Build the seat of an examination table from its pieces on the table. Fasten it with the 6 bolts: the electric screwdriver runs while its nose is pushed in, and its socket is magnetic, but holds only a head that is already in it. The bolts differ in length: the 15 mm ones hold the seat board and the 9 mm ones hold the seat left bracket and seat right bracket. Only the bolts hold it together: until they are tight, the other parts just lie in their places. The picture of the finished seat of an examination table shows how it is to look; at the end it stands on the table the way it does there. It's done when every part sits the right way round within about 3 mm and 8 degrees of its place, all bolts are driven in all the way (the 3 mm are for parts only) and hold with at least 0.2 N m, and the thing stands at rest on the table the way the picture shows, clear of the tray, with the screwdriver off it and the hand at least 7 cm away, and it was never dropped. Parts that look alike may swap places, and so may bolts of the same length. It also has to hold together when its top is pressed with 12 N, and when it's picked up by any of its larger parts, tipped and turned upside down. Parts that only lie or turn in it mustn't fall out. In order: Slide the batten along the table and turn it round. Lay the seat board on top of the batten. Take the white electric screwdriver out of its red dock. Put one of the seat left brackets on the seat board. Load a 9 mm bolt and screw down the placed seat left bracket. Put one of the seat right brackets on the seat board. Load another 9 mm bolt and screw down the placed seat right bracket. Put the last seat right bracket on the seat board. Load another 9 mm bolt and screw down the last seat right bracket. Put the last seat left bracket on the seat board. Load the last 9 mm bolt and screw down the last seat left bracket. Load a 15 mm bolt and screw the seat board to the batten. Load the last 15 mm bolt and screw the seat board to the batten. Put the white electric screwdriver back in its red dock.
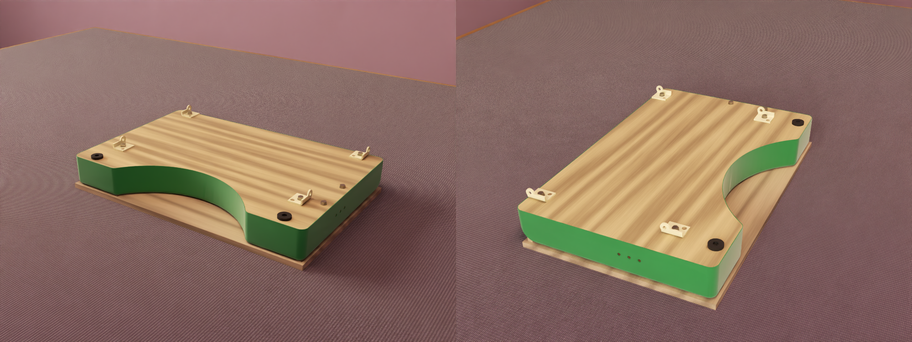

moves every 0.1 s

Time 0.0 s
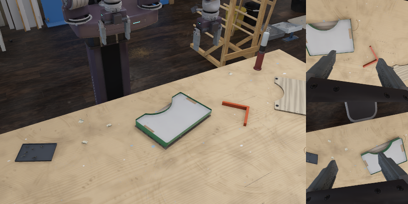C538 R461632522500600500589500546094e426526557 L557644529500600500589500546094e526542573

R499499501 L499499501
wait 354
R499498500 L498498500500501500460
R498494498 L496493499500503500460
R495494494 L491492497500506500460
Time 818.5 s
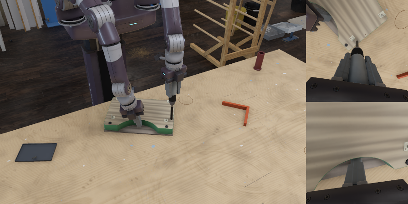C538 R484718486527595513596474495000e452599500 L520677488501600499581500559032e509566532

R499503510 L501503501499471500500
L501503501498471499500
L501503502498471499500
L501503502498471499500
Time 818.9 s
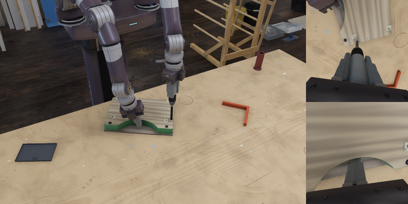C538 R484718486527595513596474495000e452599500 L520677488501600500548499588032e509566532

L501503501498471500500
L502503501499471499500
L501503501499471499500
R499503510 L501503502498471499500
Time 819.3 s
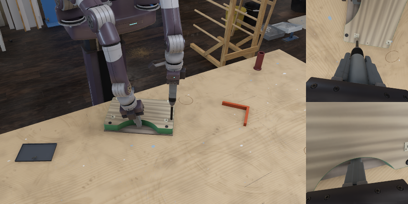C538 R484718486527595513596474495000e452599500 L520677488501600501507499600032e509567532

L502503502498471499500
L502503502498470499500
L502503502499470499500
L502502501499471499500
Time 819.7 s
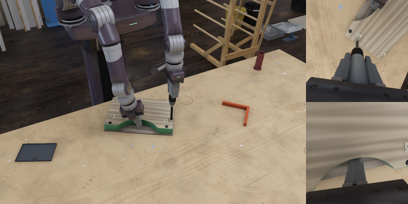C538 R484718486527595513596474495000e452599500 L520677488501600502463499593032e509567532

L502502502499471499500
L501502502499470498500
L501503502499471498500
L501502502499471498500
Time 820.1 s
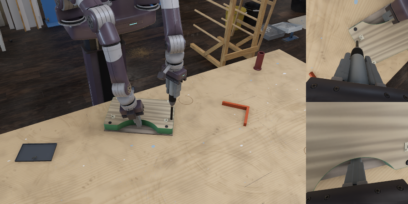C538 R484718486527595514596474495000e452599501 L520677488500600503428498569032e509568532

L502502502499470499500
L502503502499471499500
L501503502499472498500
R500503510 L501502502499480498500
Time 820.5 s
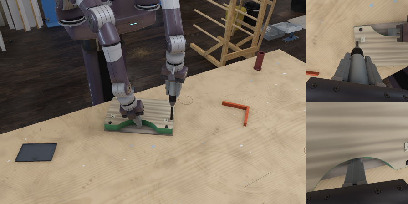C538 R484718486527595514596474495000e452599500 L520677488500600503405499533032e509568532

L502502502
L503500502
L503497502
L502497502
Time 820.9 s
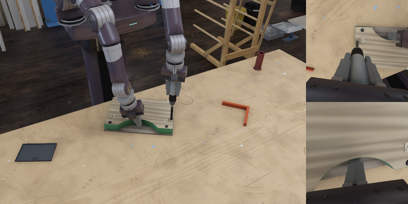C538 R484718486527595514596474495000e452599501 L520676488499600503403499525032e509567532

hold
hold
hold
hold
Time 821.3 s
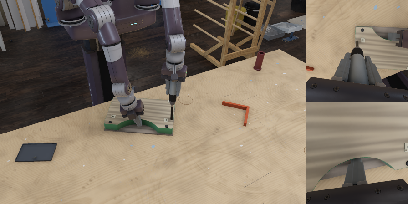C538 R484718487527595514596474495000e452599501 L520676488500600503403499525032e509567532

hold
hold
hold
R499504509
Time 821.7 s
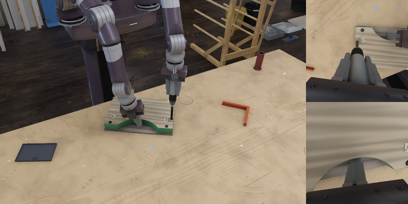C538 R484718487527595514596474495000e452599501 L520676488500600503403499525032e509567532

hold
hold
hold
hold
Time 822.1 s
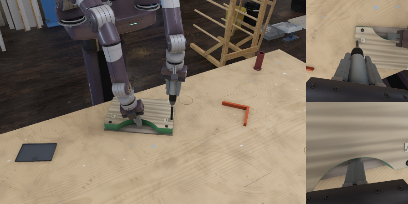C538 R484718487527595514596474495000e452599501 L520676488500600503403499525032e509567532

hold
hold
hold
hold
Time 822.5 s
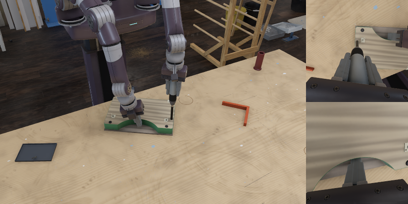C538 R484718487527595514596474495000e452599501 L520676488499600503403499525032e509567532

hold
hold
hold
hold
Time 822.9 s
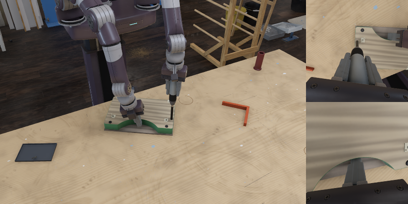C538 R484718487527595514596474495000e452599501 L520676488499600503403499525032e509567532

hold
hold
hold
hold
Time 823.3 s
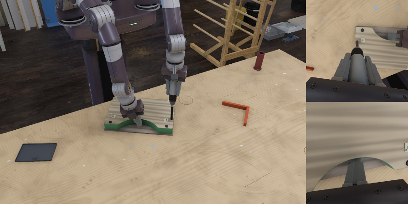C538 R484718487527595514596474495000e452599501 L520676488499600503403499525032e509567532

hold
hold
hold
hold
